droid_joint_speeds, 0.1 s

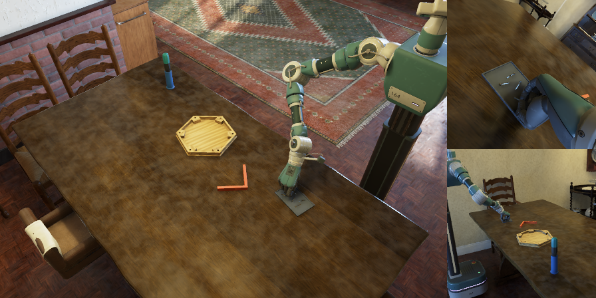R joints 23 55 -68 101 16 -34 60, 438 -170 757, -3 11 -99, 97 22 0, 0, tips 18 41 105, 19 54 107, 7 44 66, -10 42 59, -22 40 54. Torso joints 792. Base. Camera 1261 322 2011, -46 -52 -72, -73 68 -2

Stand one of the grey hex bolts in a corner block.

[0.01, 0.05, 0.01, 0.12, 0.01, -0.07, 0.02, 1.00, 0.000, 0.000, 0.000, 0.000, 0.000, 0.000, 0.000, 0.000, 0.000, 0.000, 0.000, 0.000, 0.000, 0.000, 0.000, 0.000, 0.000, 0.000, 0.00]
